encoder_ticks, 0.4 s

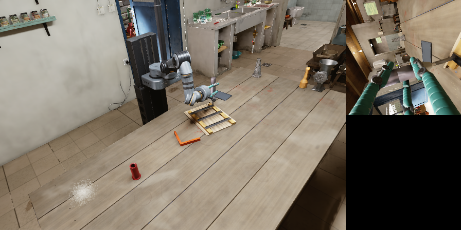R joints 6 15 55 111 27 102 40, 496 147 937, -14 97 -21, 52 -11 -85, 52. Torso joints 704. Base. Camera 1296 -894 1657, -64 51 -58, 67 73 -10
2113,2222,2673,3312,2353,3212,2508,52,704,0,0,2048

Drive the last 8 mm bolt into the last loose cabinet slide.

2113,2223,2678,3314,2354,3209,2504,12,704,0,0,2048
